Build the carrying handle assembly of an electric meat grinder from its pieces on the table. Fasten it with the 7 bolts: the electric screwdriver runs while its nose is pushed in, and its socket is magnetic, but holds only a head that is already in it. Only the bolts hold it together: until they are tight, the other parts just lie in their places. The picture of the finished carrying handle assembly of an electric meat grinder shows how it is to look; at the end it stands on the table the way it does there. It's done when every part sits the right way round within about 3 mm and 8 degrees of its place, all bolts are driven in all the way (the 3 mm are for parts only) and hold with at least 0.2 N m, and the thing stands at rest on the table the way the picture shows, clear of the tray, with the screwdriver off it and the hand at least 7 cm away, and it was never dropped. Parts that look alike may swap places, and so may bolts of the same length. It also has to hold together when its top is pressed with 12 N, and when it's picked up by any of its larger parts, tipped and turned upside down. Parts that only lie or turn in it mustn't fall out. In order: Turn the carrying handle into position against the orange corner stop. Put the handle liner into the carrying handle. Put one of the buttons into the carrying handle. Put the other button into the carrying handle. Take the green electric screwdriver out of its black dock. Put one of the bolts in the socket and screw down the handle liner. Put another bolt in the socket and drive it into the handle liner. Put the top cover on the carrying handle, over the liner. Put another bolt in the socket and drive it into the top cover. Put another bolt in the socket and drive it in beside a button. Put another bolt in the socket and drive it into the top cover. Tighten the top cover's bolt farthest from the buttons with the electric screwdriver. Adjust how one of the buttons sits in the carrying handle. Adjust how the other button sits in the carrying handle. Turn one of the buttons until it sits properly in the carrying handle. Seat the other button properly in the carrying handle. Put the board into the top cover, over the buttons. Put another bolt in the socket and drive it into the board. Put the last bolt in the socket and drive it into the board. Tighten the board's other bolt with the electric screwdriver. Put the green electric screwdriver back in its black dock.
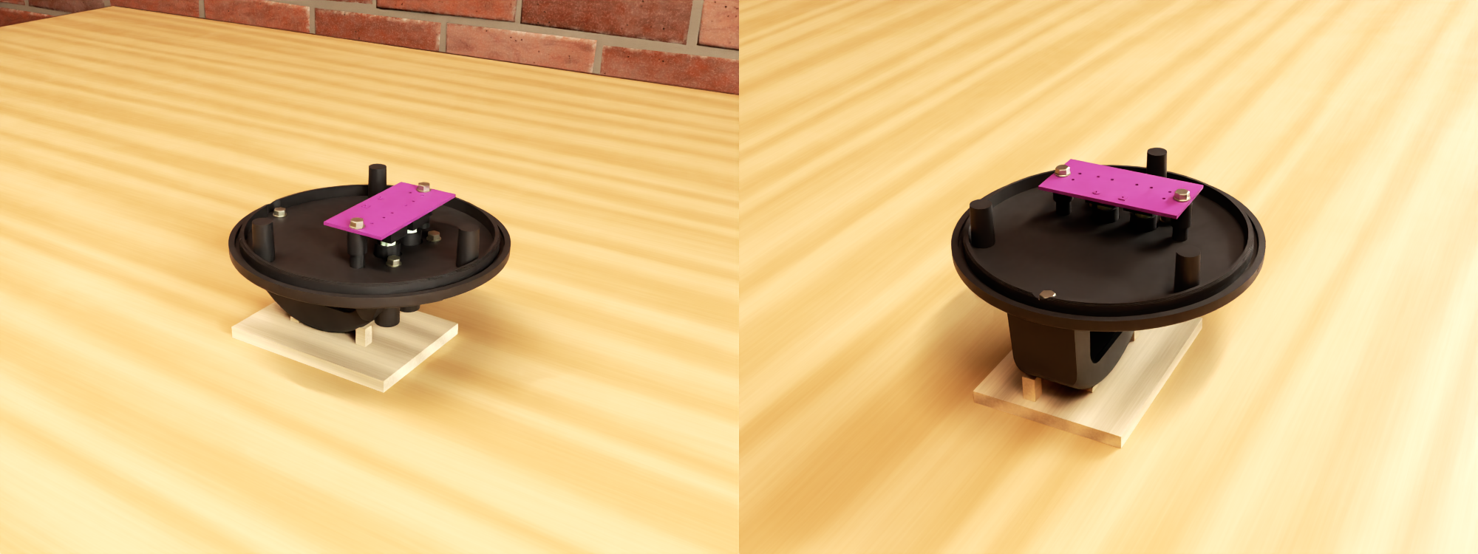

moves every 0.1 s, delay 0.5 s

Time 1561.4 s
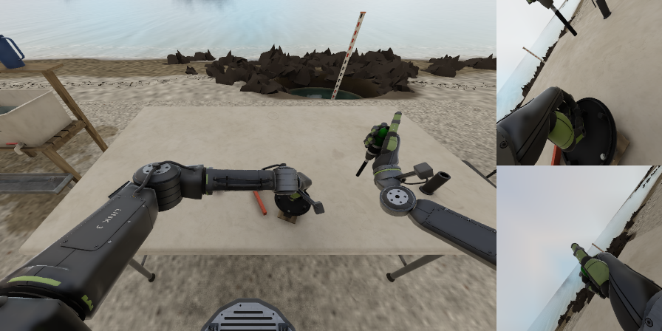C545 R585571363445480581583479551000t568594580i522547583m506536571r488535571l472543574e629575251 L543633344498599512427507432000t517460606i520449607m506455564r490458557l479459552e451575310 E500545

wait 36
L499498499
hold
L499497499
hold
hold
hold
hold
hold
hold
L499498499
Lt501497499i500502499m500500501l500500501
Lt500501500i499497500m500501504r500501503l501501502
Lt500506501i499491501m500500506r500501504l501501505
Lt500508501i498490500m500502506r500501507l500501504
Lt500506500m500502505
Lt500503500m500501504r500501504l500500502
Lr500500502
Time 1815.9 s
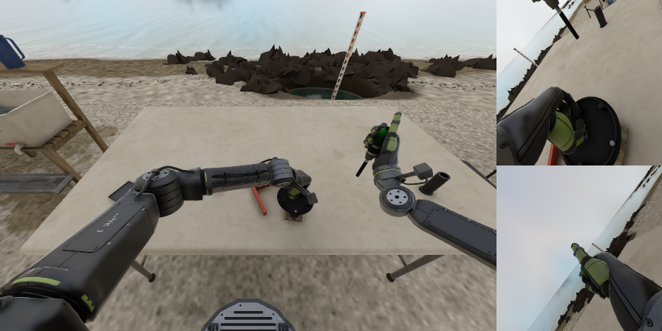C545 R585572363445480581583478551000t568594580i522547583m506536571r488535571l472543574e629575251 L545633346505600504423506437001t518465606i519444609m507455564r490458557l478459552e450579309 E500545

Lt500497498i500503498
Lt500499499i500501499
Lt500501500i500499500
Lt500503500i500497500
Lt500505502i500496500
Lt500503500
Lt500499500
Lt500498499
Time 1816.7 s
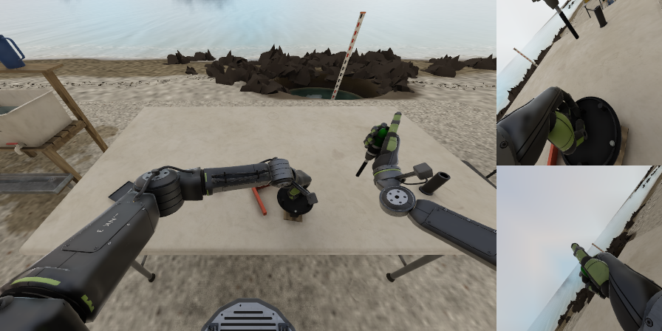C545 R585572363445480581583479551000t568594580i522547583m506536571r488535571l472543574e629575251 L545634346505600504423506437001t518466606i519444608m507455564r490458557l478459552e450579309 E500545

hold
Li499498500m500501502r500501502l500501501
Lm500501505r500500503l501502503
Lm500501507r500501503l501503503
Lm500500506l500501505
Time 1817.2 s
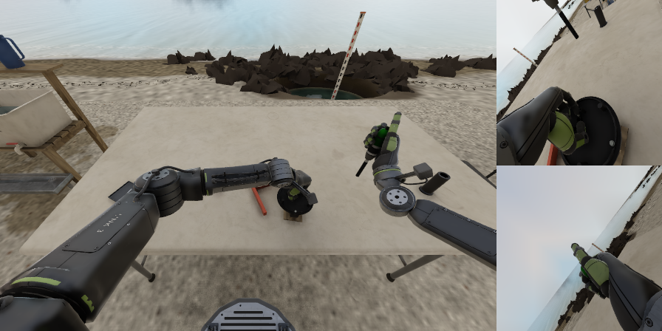C545 R585572363445480581583479551000t568594580i522547583m506536571r488535571l472543574e629575251 L545634346505600504423506437005t518468606i519440608m507455564r490458557l478459552e450579309 E500545

Lm500500504r500500502
Lr500500502
Lm499500502
Lr500500502l501500501
Lr500500502
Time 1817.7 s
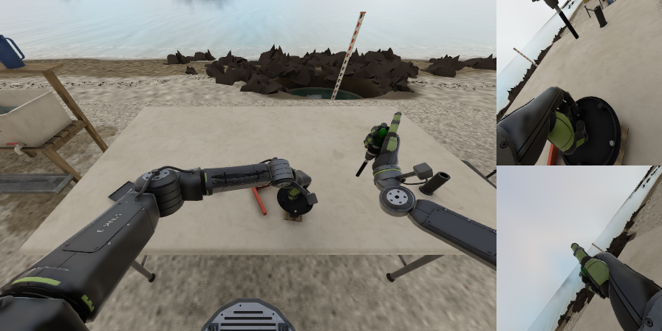C545 R585572363445480581583479551000t568594580i522547583m506536571r488535571l472543574e629575251 L545634346505600504423506437005t518468606i518438608m507457571r490459561l479462556e450579309 E500545

Lm500500501
Lr500500502
hold
Lr500501501
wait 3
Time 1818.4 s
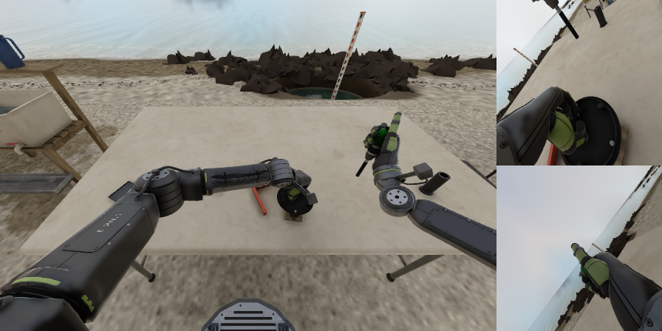C545 R585572363445480581583479551000t568594580i522547583m506536571r488535571l472543574e629575251 L545634346505600504423506437005t518468606i518438608m506457574r490460566l479461559e450579309 E500545

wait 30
L499498499
L499496499e501495502
L499493499
L499490499
L499489499
L499490499
L499492499
L499495499
hold
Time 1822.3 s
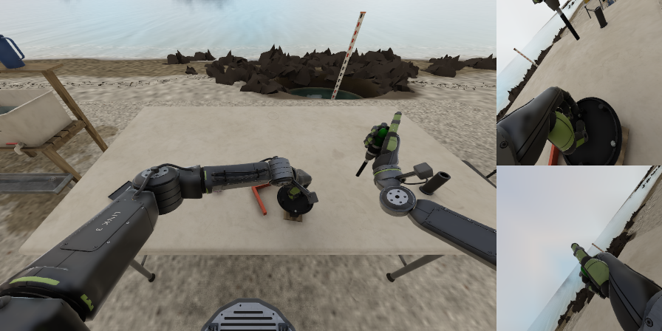C545 R585572363445480581583479551000t568594580i522547583m506536571r488535571l472543574e629575251 L545632346505600504423506437005t518468606i518438608m506457574r490460566l479461559e450577310 E500545

hold
hold
hold
hold
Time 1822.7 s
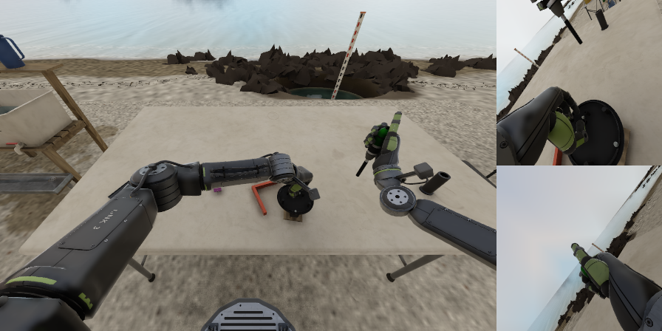C545 R585571363445480581583478551000t568594580i522547583m506536571r488535571l472543574e629575251 L545628346505600504423506437005t518468606i518438608m506457574r490460566l479461559e449576310 E500545

L499498499500497500500
L498498499501491500500
L496498499501483499500
L494499499500475500500
L493499499500471500500
L493499500500470500500e517504497
L493500500500470500500
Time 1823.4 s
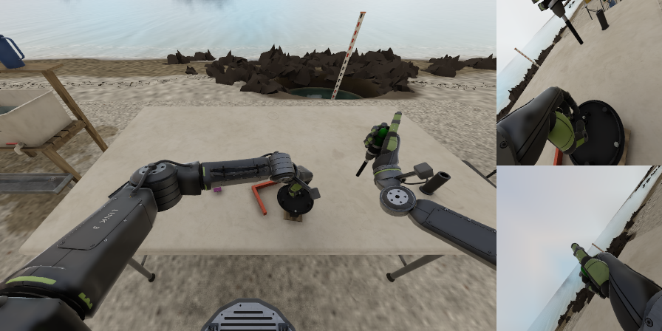C545 R585571363445480581583479551000t568594580i522547583m506536571r488535571l472543574e629575251 L545628346505600504425506434005t518468606i518438608m506457574r490460566l479461559e450576310 E500545

L493499500501470501500
L494499499501472501500
L495501500500477501500
L496504500500485500500
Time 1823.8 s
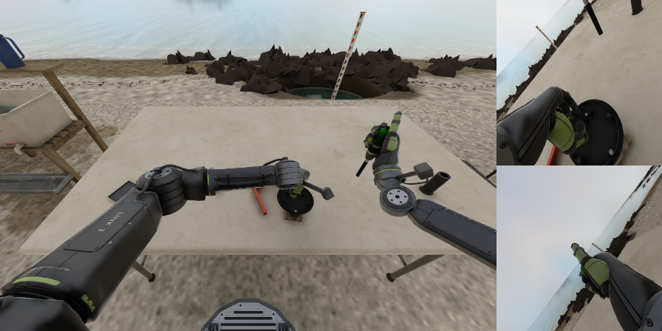C545 R585571363445480581583479551000t568594580i522547583m506536571r488535571l472543574e629575251 L543628346504600506454507411005t518468606i518438608m506457574r490460566l479461559e454579309 E500545

L497505500500493500500
L498505499e504499499
L499504499
L500502499
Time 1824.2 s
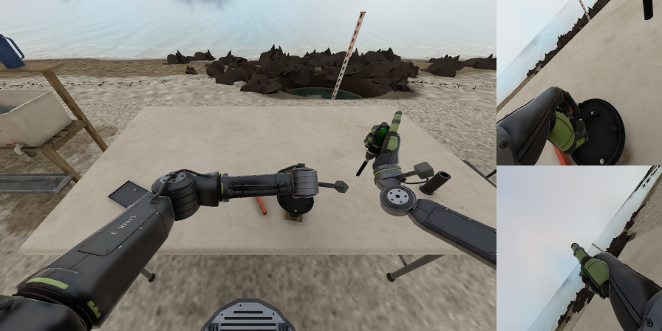C545 R585571363445480581583478551000t568594580i522547583m506536571r488535571l472543574e629575251 L541628347501600507495507400005t518468606i518438608m506457574r490460566l479461559e463581306 E500545

L500501499
hold
hold
hold
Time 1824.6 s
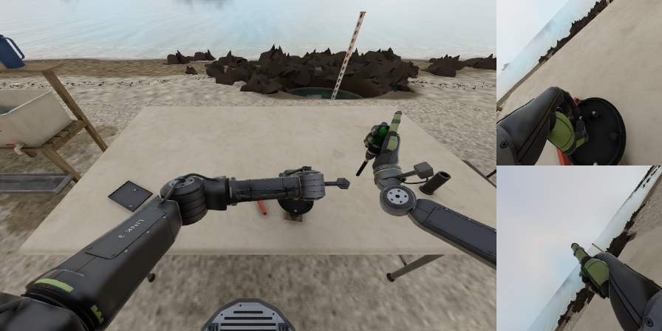C545 R585571363445480581583478551000t568594580i522547583m506536571r488535571l472543574e629575251 L540631347500600507505507400005t518468606i518438608m506457574r490460566l479461559e464581306 E500545

hold
hold
hold
hold
hold
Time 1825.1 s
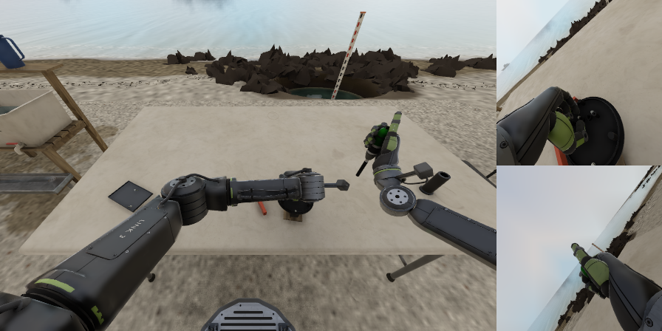C545 R585571363445480581583479551000t568594580i522547583m506536571r488535571l472543574e629575251 L540632347500600507504507400005t518468606i518438608m506457574r490460566l479461559e465581306 E500545

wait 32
L500499498
hold
L500499498
L500500499
L499501499
L499501499
L499501499
L499501499
L499501499
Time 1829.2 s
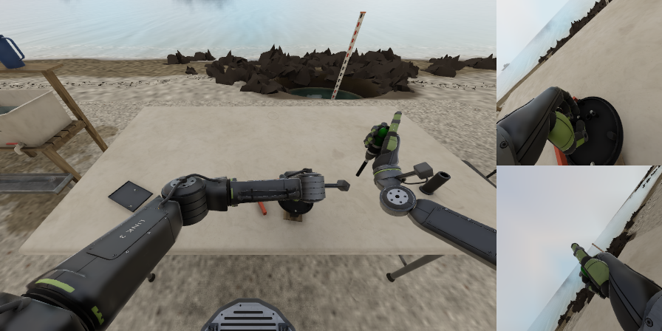C545 R585571363445480581583479551000t568594580i522547583m506536571r488535571l472543574e629575251 L540632347500600507504507400005t518468606i518438608m506457574r490460566l479461559e465582305 E500545

hold
hold
hold
L499499499
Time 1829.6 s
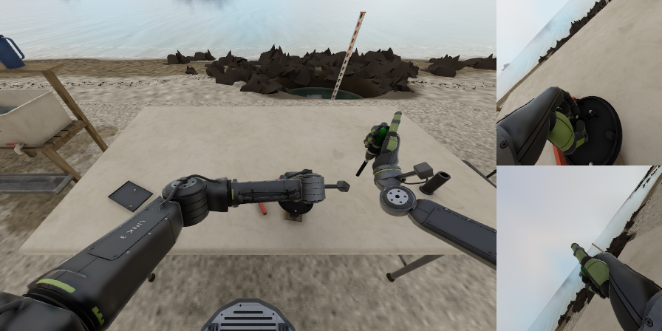C545 R585571363445480581583479551000t568594580i522547583m506536571r488535571l472543574e629575251 L541633347500600507504507400005t518468606i518438608m506457574r490460566l479461559e465582305 E500545

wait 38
Lt500496500i501505499
hold
Li501505500
Lt500498500i500505500
Lt500502499i500501499
Lt500499498i500503497m500500498r500499498l500499499
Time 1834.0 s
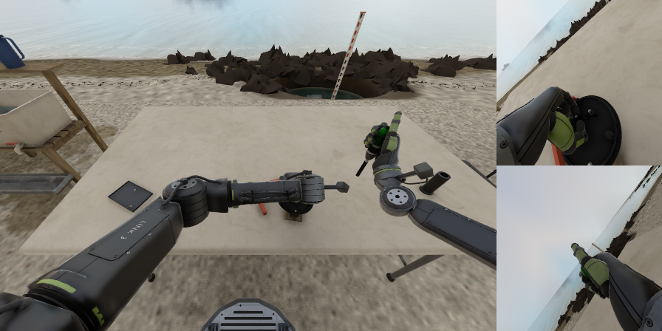C545 R585571363445480581583479551000t568594580i522547583m506536571r488535571l472543574e629575251 L540633347500600507504507400005t518468606i518438608m506457574r490460566l479461559e465582305 E500545

Lm500500497r500500497l500500497
Lt501497499i501503499m500500497
Lm500500497r500500497l501500497
Lm500500497r500500497
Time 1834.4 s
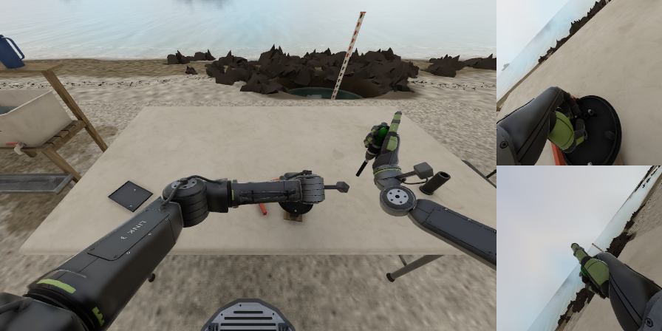C545 R585571363445480581583479551000t568594580i522547583m506536571r488535571l472543574e629575251 L540633347500600507504507400000t517465607i518443609m506457574r490460566l479461559e465582305 E500545

Lt500496499i500504499m500500497l500499498
Lm500500497r500500497l500499498
Li500504498m500500497
Lm500500497r499499498l500499498
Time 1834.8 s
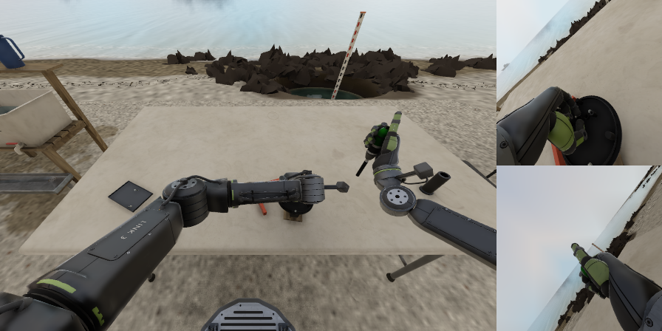C545 R585571363445480581583479551000t568594580i522547583m506536571r488535571l472543574e629575251 L540633347500600507504507400001t518465606i519443607m506457571r491460563l479461557e465582305 E500545

Lm500499498
Lr499499499
Lm500499499r500498499
hold
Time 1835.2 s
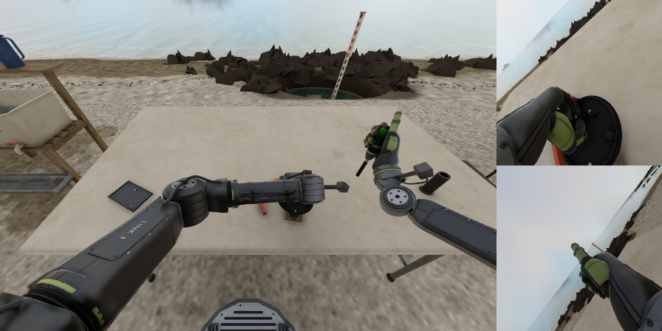C545 R585571363445480581583479551000t568594580i522547583m506536571r488535571l472543574e629575251 L541633347500600507504507400000t518465606i518443608m506457567r491460559l479460554e465582305 E500545

L499498499
hold
L499497498
hold
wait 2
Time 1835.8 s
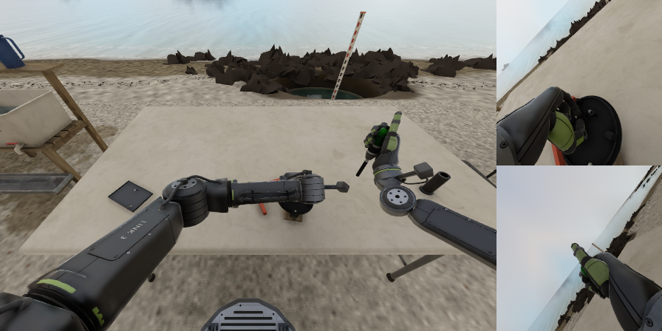C545 R585571363445480581583479551000t568594580i522547583m506536571r488535571l472543574e629575251 L540633347500600507504507400001t518465606i518443608m506455564r490458557l479459552e465582305 E500545

hold
hold
hold
hold
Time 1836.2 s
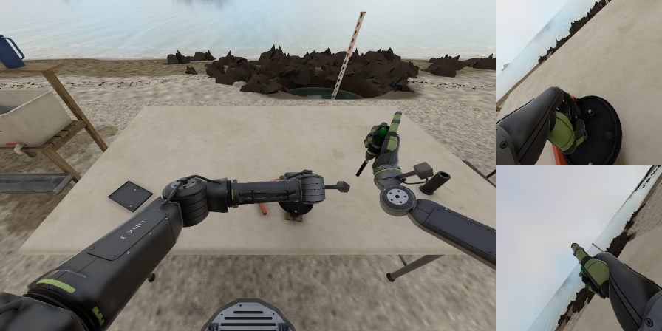C545 R585571363445480581583479551000t568594580i522547583m506536571r488535571l472543574e629575251 L540633346500600507504507400001t518465606i518443608m506455564r490458557l479459552e465582305 E500545

hold
hold
hold
hold
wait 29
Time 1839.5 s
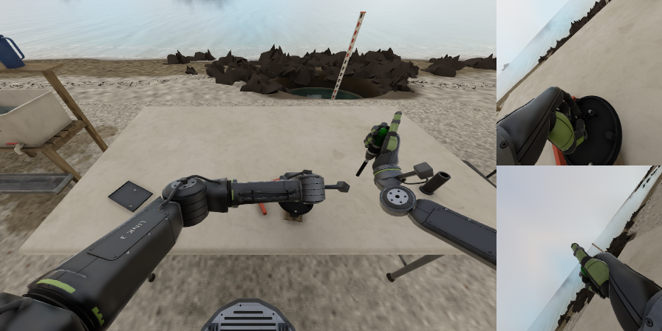C545 R585571363445480581583479551000t568594580i522547583m506536571r488535571l472543574e629575251 L540633346500600507504507400001t518465606i518443608m506455564r490458557l479459552e465582305 E500545

hold
hold
hold
hold
Lt500496498
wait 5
L499498499500498500500
L499497499500497500500
L499497499500497500500
L499498499501497500500
L499498499501497500500
L500498499500497500500
L500498499500497500500
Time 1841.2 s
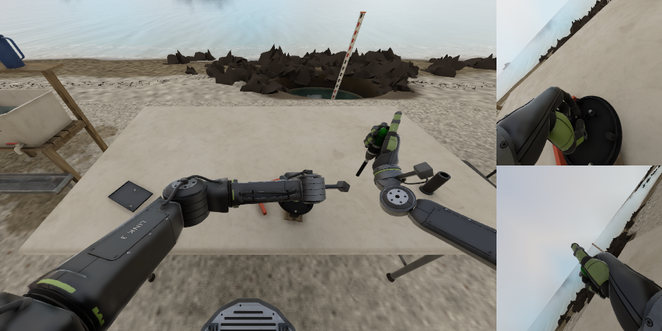C545 R585571363445480581583479551000t568594580i522547583m506536571r488535571l472543574e629575251 L540633346499600506507506400001t518465606i518443608m506455564r490458557l479459552e466582305 E500545

L499498499500497500500
L499498499500497500500
hold
hold
